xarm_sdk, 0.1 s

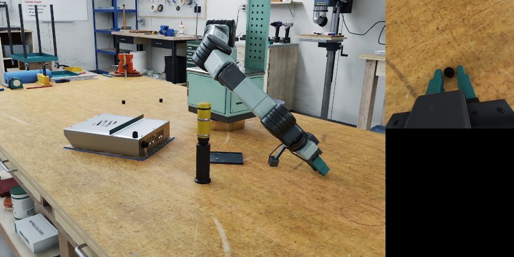R 128 558 781, -67 24 -71, 34 94 0, 28. Camera 1094 1133 1217, -61 -74 -29, -78 63 1
arm.set_servo_cartesian([128.5, 557.7, 780.9, -179.8, -45.0, 160.0])
arm.set_gripper_position(250)

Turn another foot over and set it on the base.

arm.set_servo_cartesian([128.7, 557.3, 778.9, -179.8, -44.9, 160.1])
